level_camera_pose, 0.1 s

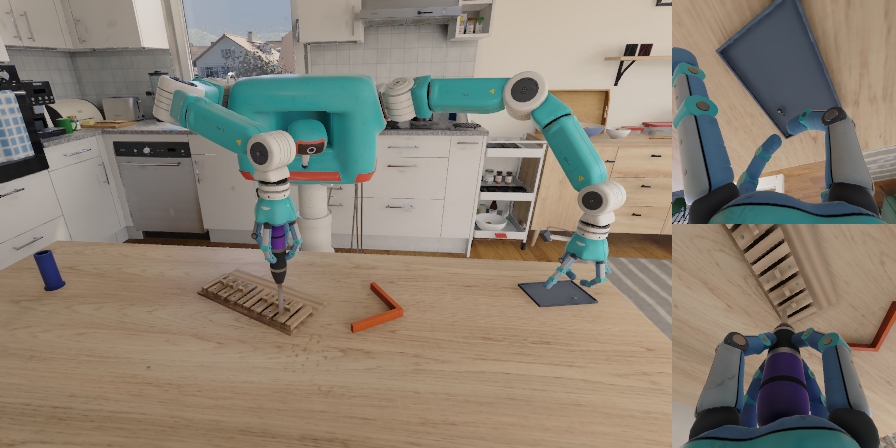R -129 354 669, -3 100 -2, 95 2 -30, 29, tips 0 -21 123, 21 0 122, 0 22 122, -22 0 122. L 572 486 745, 0 100 0, -32 0 95, 13, tips 0 13 111, 96 0 109, 0 -13 111, -95 0 110. Base. Camera 535, -1 40 92, 100 2 0
R468589417497600498595502470029t500500500i500500500m500500500r500500500 L643621436500600500468500595013t500500500i500500500m500500500r500500500 B500500500

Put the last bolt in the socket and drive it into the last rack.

R468588417497600498595502470014t498517491i480510489m492468479r532509480 Lr498500498
